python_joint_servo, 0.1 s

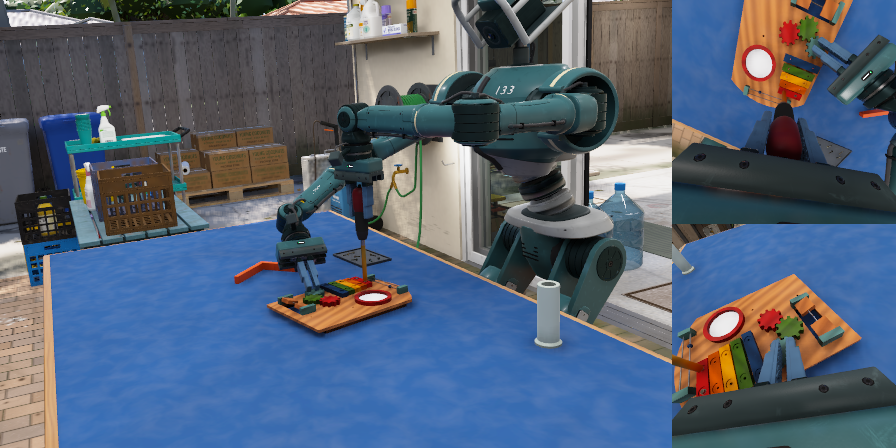R joints 66 17 -88 45 -41 50 -89, 597 -6 42, 8 83 -56, 100 -9 1, 8. L joints 92 14 -90 84 -88 91 90, 472 7 192, 0 0 -100, 33 -94 0, 34. Torso joints 368. Base. Camera 1083 1354 520, -37 -90 -23, -92 39 -7
right.servo_j([1.153, 0.292, -1.529, 0.777, -0.721, 0.880, -1.547])
right.gripper.move(0.008)
left.servo_j([1.607, 0.242, -1.567, 1.474, -1.532, 1.585, 1.573])
left.gripper.move(0.034)
torso.move(0.368)
base.move(0.000, 0.000, 0.000)

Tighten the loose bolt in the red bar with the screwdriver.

right.servo_j([1.147, 0.280, -1.539, 0.756, -0.729, 0.884, -1.548])
right.gripper.move(0.009)
left.servo_j([1.604, 0.251, -1.570, 1.486, -1.539, 1.579, 1.578])
left.gripper.move(0.000)
